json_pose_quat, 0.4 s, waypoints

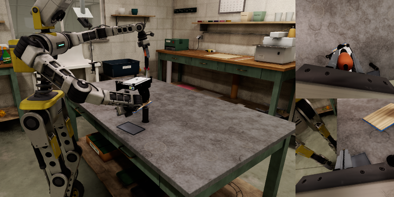R 412 -35 849, -50 63 -59, 78 63 1, 2. L 577 430 1122, 25 9 -96, 33 -94 0, 34. Base. Camera 567 -1196 1336, 1 95 -32, 100 -1 0
{"right": {"position": [0.412, -0.035, 0.849], "rotation": [0.407, -0.382, -0.806, -0.197], "gripper": 0.002}, "left": {"position": [0.577, 0.430, 1.122], "rotation": [0.023, -0.977, -0.165, -0.131], "gripper": 0.034}, "base": [0.000, 0.000, 0.000]}

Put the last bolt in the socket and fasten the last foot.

{"right": {"position": [0.415, -0.033, 0.857], "rotation": [0.457, -0.493, -0.653, -0.349], "gripper": 0.000}, "left": {"position": [0.577, 0.430, 1.117], "rotation": [0.020, -0.978, -0.163, -0.127], "gripper": 0.024}}
